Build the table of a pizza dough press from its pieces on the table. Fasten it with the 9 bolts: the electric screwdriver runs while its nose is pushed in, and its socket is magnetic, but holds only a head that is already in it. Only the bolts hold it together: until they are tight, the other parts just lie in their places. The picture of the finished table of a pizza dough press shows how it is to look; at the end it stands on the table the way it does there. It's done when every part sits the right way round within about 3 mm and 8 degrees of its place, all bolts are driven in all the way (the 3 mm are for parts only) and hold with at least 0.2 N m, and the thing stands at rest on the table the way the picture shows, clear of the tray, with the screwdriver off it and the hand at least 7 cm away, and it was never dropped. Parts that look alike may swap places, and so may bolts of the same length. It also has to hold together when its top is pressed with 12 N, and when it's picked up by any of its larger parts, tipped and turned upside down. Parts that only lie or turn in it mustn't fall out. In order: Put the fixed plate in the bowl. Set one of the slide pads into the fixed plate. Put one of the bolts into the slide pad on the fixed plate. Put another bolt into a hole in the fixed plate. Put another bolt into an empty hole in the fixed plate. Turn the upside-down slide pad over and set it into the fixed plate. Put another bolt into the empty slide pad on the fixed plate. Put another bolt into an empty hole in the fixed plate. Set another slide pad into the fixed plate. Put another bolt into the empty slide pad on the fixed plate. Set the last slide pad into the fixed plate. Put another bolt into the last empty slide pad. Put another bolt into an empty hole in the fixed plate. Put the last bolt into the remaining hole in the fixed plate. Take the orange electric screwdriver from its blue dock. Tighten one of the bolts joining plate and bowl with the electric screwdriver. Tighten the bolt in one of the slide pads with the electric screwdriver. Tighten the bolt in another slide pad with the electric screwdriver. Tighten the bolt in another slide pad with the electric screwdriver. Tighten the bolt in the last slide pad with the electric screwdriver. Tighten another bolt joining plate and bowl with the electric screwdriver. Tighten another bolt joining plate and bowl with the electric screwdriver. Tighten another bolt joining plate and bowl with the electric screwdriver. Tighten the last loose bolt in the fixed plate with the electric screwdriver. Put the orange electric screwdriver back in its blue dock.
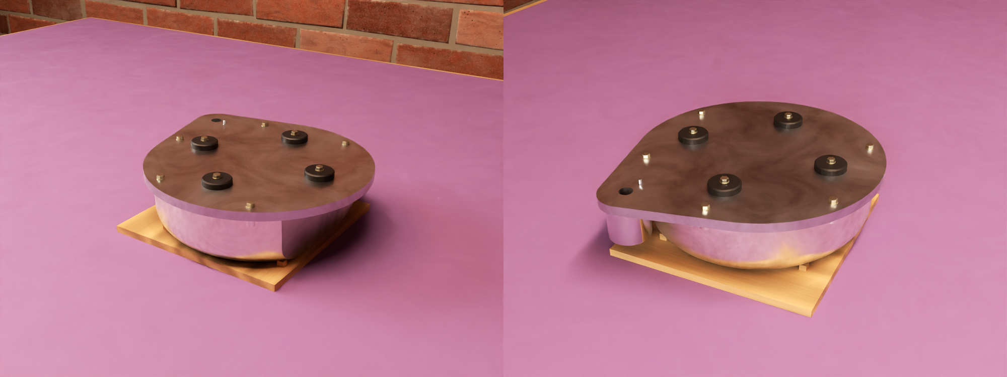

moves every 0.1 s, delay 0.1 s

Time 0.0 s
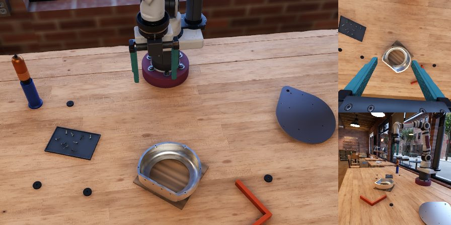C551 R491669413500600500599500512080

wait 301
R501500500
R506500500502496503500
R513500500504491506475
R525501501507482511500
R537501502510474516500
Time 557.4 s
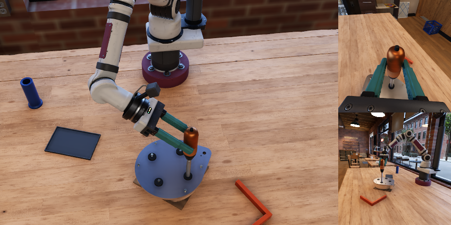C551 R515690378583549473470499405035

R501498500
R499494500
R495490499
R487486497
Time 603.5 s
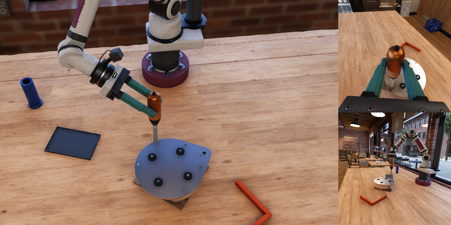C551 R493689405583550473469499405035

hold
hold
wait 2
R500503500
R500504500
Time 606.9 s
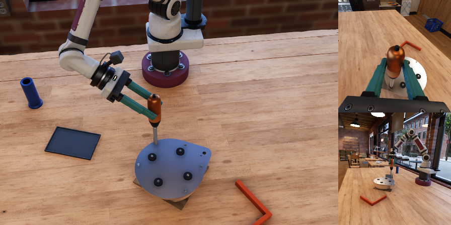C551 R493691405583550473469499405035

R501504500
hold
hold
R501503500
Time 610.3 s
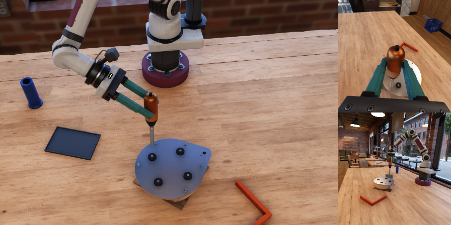C551 R490685400583550474470500405035

R486498474
R488500478
R491502485
R494503490
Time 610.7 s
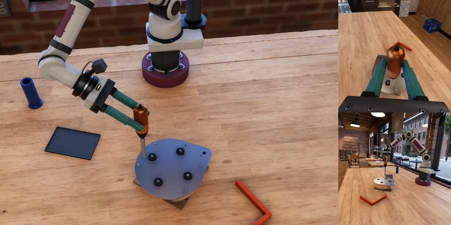C551 R484685390583550474470499405035

R497502495
hold
hold
hold
hold
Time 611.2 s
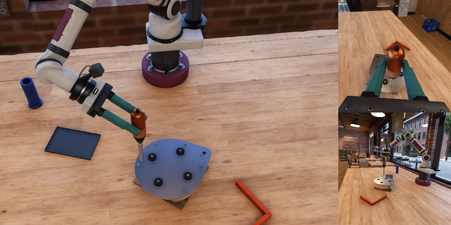C551 R483685388582550473470499405035

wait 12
R499500499
R496503497
R494505496
R495504496
R496502497
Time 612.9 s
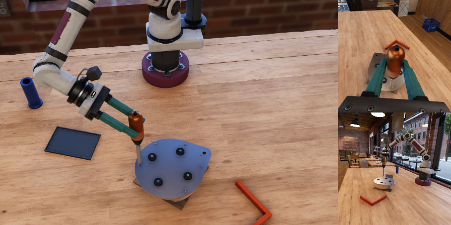C551 R482687387583550473470499405035

hold
R499501500
hold
R500501500
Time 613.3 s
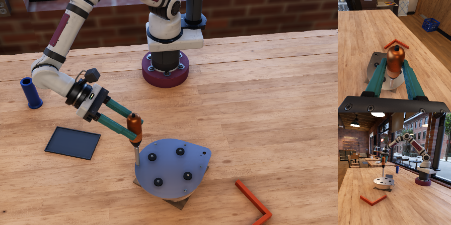C551 R481688387582550473470499405035

R500501500
R500501500
R500501500
R501501500
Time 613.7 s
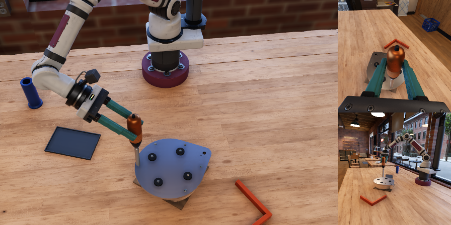C551 R481688387583550473470499405035

R501501500
R500502500
hold
hold
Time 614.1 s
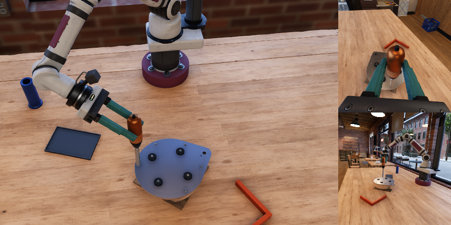C551 R481689387583550473470499405035

hold
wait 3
R500504500
R500505500
R500505500
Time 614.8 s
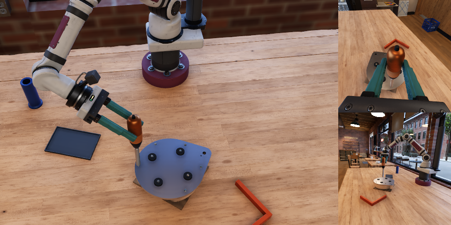C551 R481689387583550473470499405035

hold
hold
R501504501
hold
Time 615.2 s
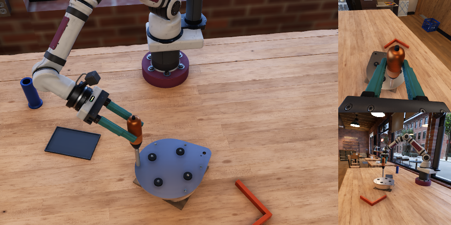C551 R481690387583549473470499405035

hold
R500503500
R500504500
hold
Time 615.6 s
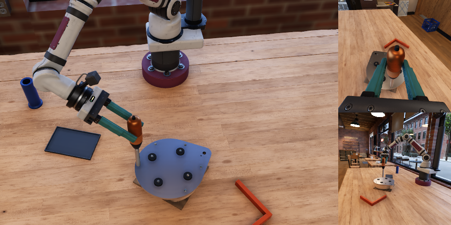C551 R481690387583549473470499405035

R501504500
R501505500
hold
hold
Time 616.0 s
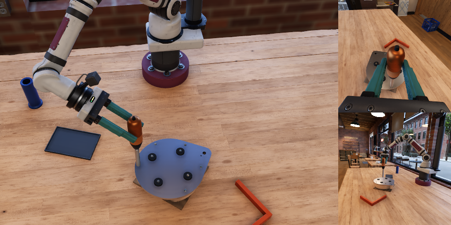C551 R481690387583550473470499405035

hold
hold
hold
hold
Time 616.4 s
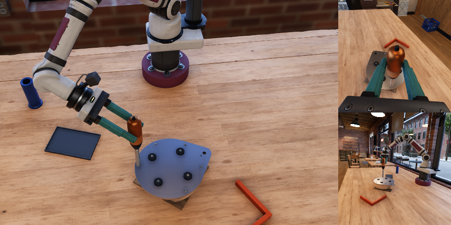C551 R481690387583550473470499405035

hold
R500505500
hold
hold
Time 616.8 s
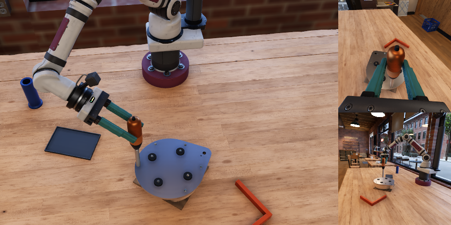C551 R481690387583549473470499405035

hold
hold
hold
hold
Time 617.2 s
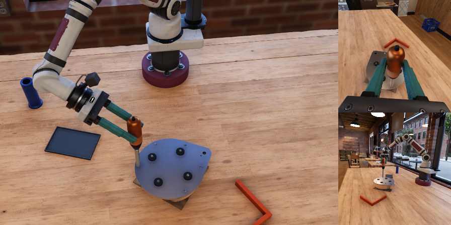C551 R481691387583549473470499405035

hold
R501505500
hold
hold
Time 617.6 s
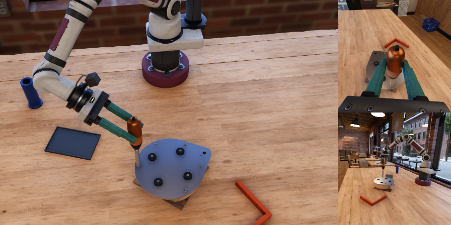C551 R481691387583549473470499405035

hold
hold
hold
hold
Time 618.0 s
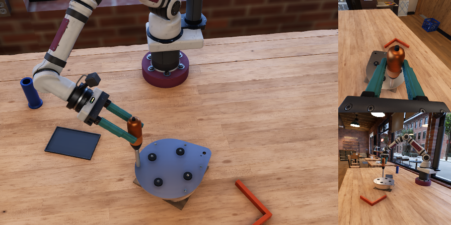C551 R481691387583549473470499405035

hold
hold
R501505500
hold
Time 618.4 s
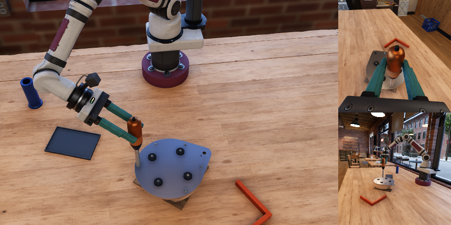C551 R481691387583549473470499405035

hold
hold
hold
hold
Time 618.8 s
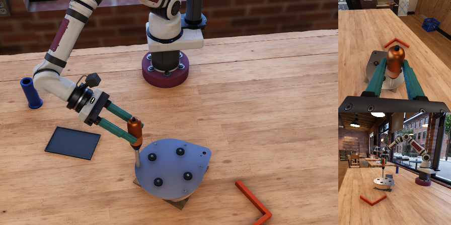C551 R481691387583550473470499405035

hold
hold
hold
hold
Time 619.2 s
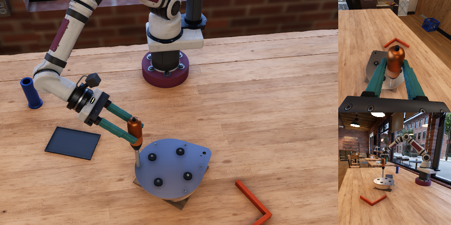C551 R481691387583550473470499405035

hold
hold
hold
R500504501
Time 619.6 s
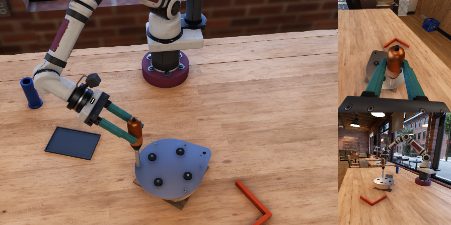C551 R481691387583550473470499405035

hold
hold
R501504500
hold
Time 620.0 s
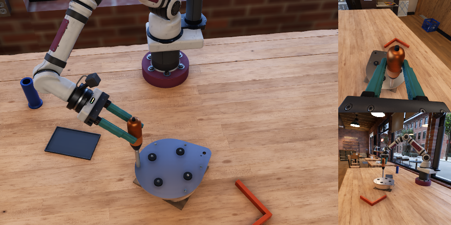C551 R481691387583549474470499405035

hold
hold
hold
hold
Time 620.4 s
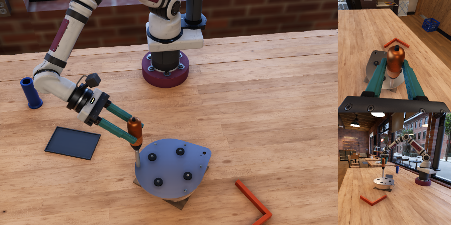C551 R481691387583549473470499405035

hold
hold
R501505500
hold
hold
R501504500
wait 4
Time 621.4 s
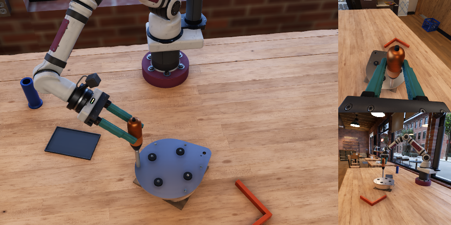C551 R481691387583549473470499405035

hold
hold
hold
hold
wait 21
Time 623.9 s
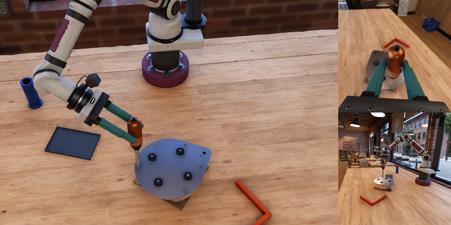C551 R481691387583549473470499405035

hold
hold
hold
hold
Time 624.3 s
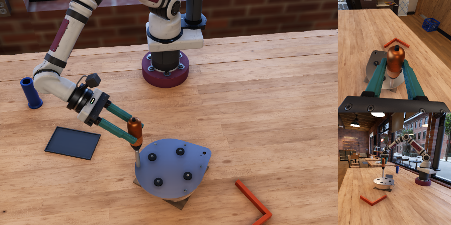C551 R481691387583549473470499405035

hold
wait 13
R500502501
R500498501
R502492500
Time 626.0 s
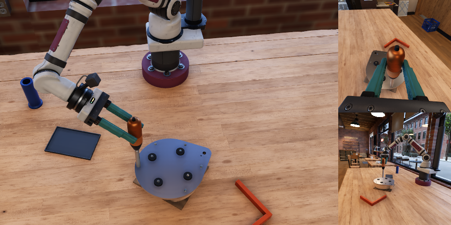C551 R481691387583549473470499405035

R505488498
R511485494
R518489490
R526493486
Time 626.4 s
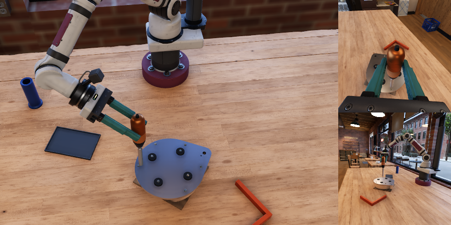C551 R486686384582550474470499405035

R532494483
R534495481
R535495482
R533496483
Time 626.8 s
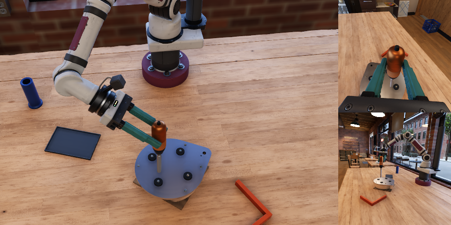C551 R500684377583550474470499405035

R531498485
R528500486
R524502487
R519502490
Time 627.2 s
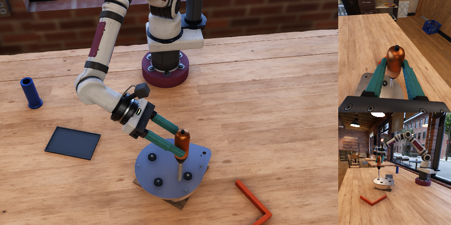C551 R511684372583550474470499405035

R513502493
R507501496
hold
R500500500
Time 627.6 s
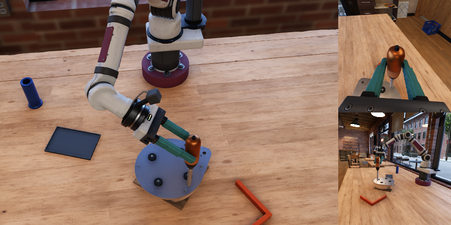C551 R515685369583550473470499405035

R500500500
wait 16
R498501499
R495503496
R493505494
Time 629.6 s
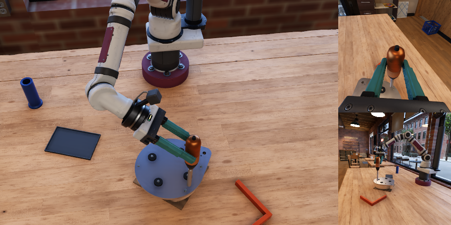C551 R515686369582550473470499405035

R494503495
R497502497
R499501498
R500502500
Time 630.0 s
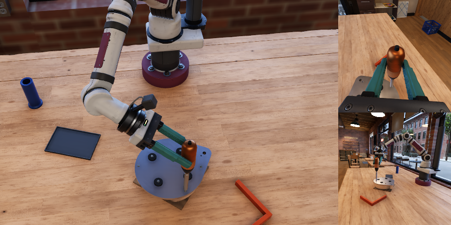C551 R513688367583550473470499405035

R500502500
hold
R500500500
hold
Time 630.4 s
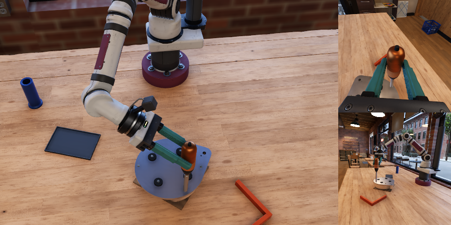C551 R513689367582550473470499405035

R500501500
hold
R500502500
hold
hold
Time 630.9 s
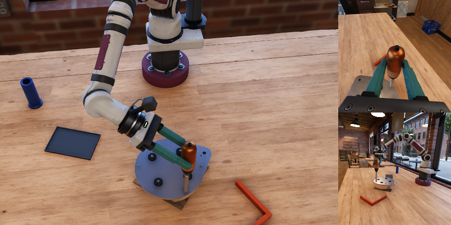C551 R513689367583550473470499405035

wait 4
R500503500
R500504500
R500505500
R500505500
hold
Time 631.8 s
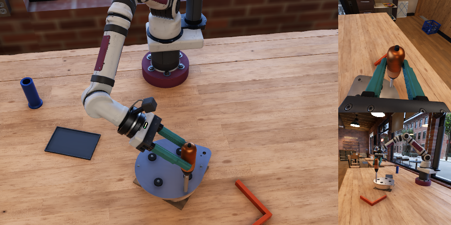C551 R513690367583550473470499405035

hold
R501503500
R501504500
hold
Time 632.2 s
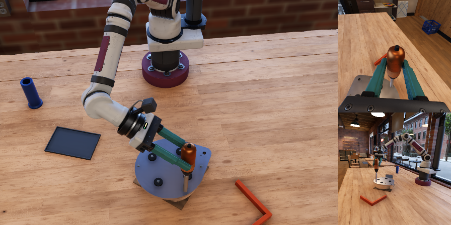C551 R513690367583550473470499405035

hold
hold
hold
R500504501
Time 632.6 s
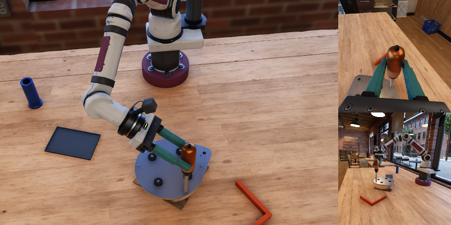C551 R513690367583550473470499405035

hold
hold
R501503500
R501504500
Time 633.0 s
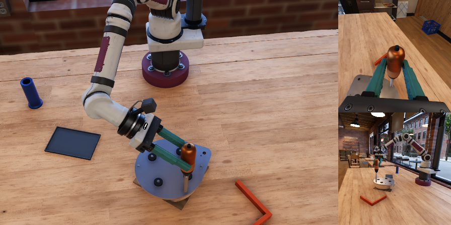C551 R513690367583549473470499405035

hold
hold
hold
R501504500
